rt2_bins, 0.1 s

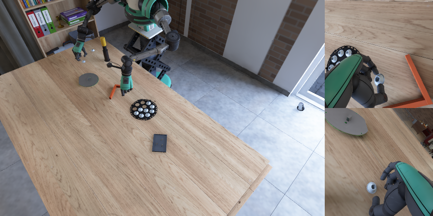R 542 -132 781, -1 1 -100, 92 38 0, 26, tips 16 18 107, 16 75 108, 6 43 74, -10 40 66, -21 39 60. L 523 420 820, -16 -38 -91, -61 -69 39, 13, tips 18 -28 106, 18 -67 108, 6 -45 64, -10 -42 58, -21 -41 53. Base. Camera 1014 1315 1774, -45 -48 -75, -74 67 1

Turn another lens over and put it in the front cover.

0 128 128 128 128 128 128 186 128 128 128 128 128 128 128 128 128 128 128 128 128 128 128 127 142 127 140 122 127 255 128 128 128 128 128 128 128 128 128 128 128 128 128 128 128 128 128 128
